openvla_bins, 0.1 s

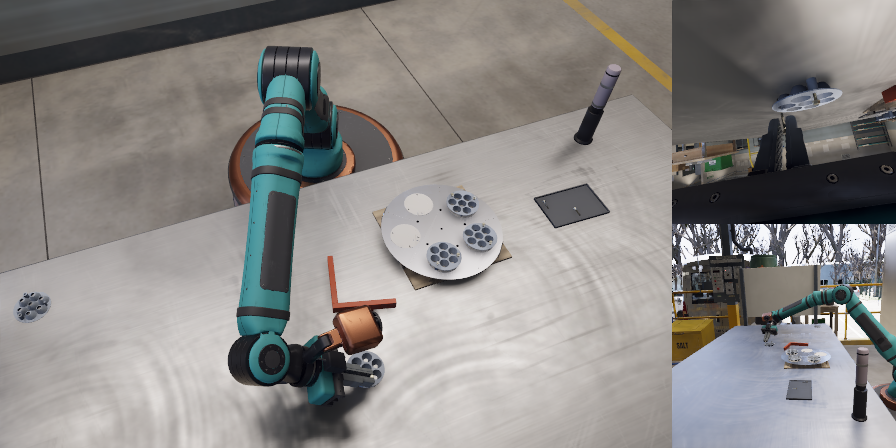R 57 283 1067, 81 27 52, -14 -77 63, 6. Base. Camera 1046, 0 -63 -78

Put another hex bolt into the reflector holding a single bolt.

128 129 129 128 128 128 0 128 128 128
